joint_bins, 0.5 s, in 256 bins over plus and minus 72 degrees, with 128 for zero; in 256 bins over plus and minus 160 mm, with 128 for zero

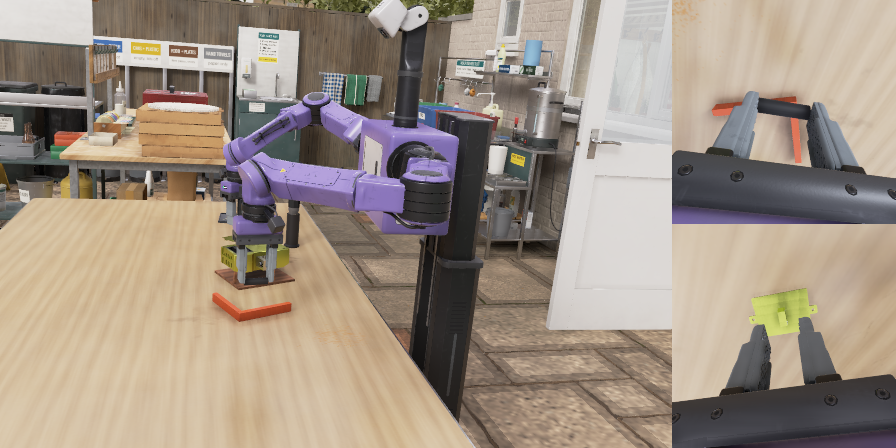R joints 126 62 38 111 -58 -78 -67, 463 -316 818, 0 1 -100, -78 -63 0, 30. L joints 96 79 83 117 -55 -108 -8, 437 344 876, 0 1 -100, 99 16 0, 49. Torso joints 670. Base. Camera 514 1579 1320, -18 -95 -25, -98 17 7

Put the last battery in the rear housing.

128 128 127 128 128 129 128 80 121 95 139 124 132 122 103 119 129 128 128 128
